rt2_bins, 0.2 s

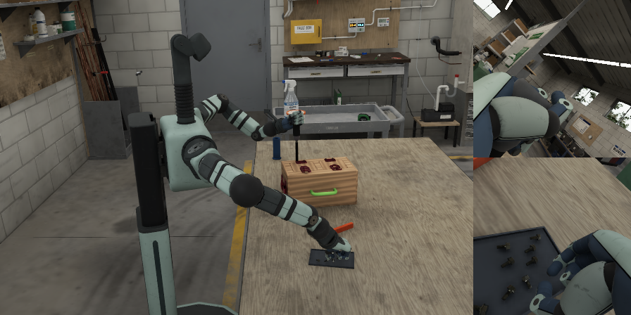R 460 -385 26, -2 29 -96, 100 6 -1, 3, tips 15 28 90, 15 50 91, 5 37 62, -8 34 56. L 531 139 365, -11 -95 30, -97 4 -25, 0, tips 33 -53 86, 16 -30 66, 5 -27 62, -8 -25 57. Base. Camera -135 -1635 892, 20 92 -34, 97 -23 -5

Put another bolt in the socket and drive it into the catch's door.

0 128 128 128 128 128 128 247 128 128 128 128 128 128 128 128 128 128 128 128 127 127 128 128 128 128 255 128 128 128 128 128 128 128 128 128 128 128 128 128 128 128
